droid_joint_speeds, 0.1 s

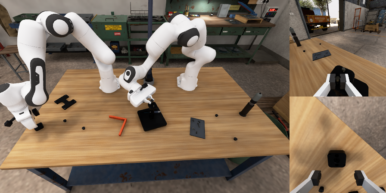R joints -52 30 5 121 -6 29 -170, 458 -778 64, 0 -1 -100, -79 -62 0, 65. L joints 44 38 30 113 -75 109 -27, 403 -23 167, 70 70 -14, 71 -71 -4, 8. Camera 991 -105 770, -72 5 -69, 6 100 1

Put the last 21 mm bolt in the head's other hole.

[0.00, 0.00, 0.00, 0.00, 0.00, 0.00, 0.00, 0.19, -0.01, -0.02, 0.01, 0.01, 0.00, 0.00, -0.01, 0.93]
